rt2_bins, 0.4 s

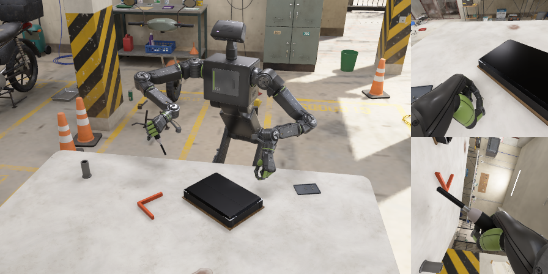R 588 -222 213, 67 -63 -40, 74 63 24, 0, tips 35 62 103, 20 36 69, 5 34 70, -9 31 65, -22 31 61. L 462 335 53, 25 -43 -87, -68 -72 16, 0, tips 18 -40 106, 19 -52 108, 7 -45 63, -10 -43 56, -22 -42 51. Base. Camera 2011 857 1147, -78 -40 -47, -45 89 -1

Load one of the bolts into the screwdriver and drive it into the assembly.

0 138 146 122 171 140 118 255 128 128 128 128 128 128 129 128 129 128 128 128 128 128 128 151 62 138 110 117 86 255 128 128 128 128 128 128 128 128 128 128 128 128 128 128 128 128 128 128
